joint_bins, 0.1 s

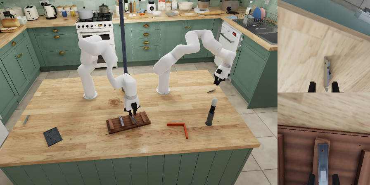R joints 63 20 -19 116 9 45 -160, 423 39 89, 0 0 -100, -33 94 0, 22. L joints -47 38 -52 104 37 78 -3, 91 802 82, 17 -33 -93, 92 38 4, 20. Camera 1444 44 1028, -80 4 -60, 7 100 -3

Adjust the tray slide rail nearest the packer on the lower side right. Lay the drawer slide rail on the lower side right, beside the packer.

128 128 128 128 128 128 128 62 128 132 130 127 129 126 129 58
